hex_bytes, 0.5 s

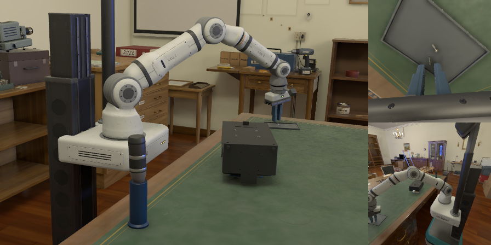R 412 431 1905, 5 99 16, -82 13 -56, 15. Base. Camera 461, 1 24 97, 100 -3 0

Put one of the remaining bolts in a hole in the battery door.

7FC80787F800800800D9E800800800
